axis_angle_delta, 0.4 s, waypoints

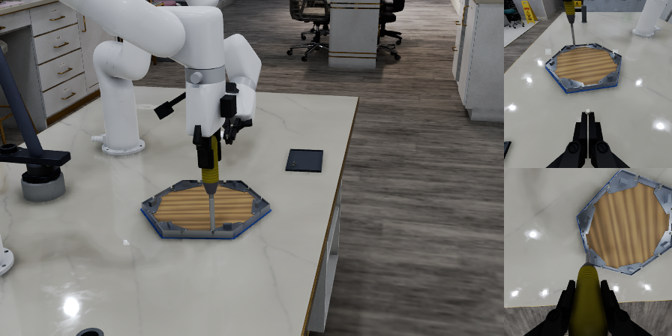R 476 -124 193, 0 0 -100, 6 100 0, 34. L 411 257 93, 0 -85 -52, -100 0 0, 2. Camera 814 -1153 620, -22 89 -39, 97 23 -2

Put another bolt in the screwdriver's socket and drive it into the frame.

right position: 0.0 0.1 -0.1; rotation: 0.41 -0.90 0.17 0.2; gripper: 0.0
left position: 0.0 0.0 0.0; rotation: 0.56 0.83 -0.10 0.1; gripper: 0.0
